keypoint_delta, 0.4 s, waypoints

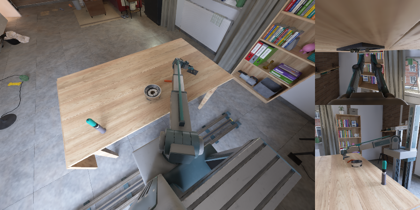R 393 807 988, 86 47 20, -23 0 97, 17. Base. Camera 844, 0 85 52, 100 0 0

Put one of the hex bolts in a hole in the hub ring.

R502520497499501506497501505
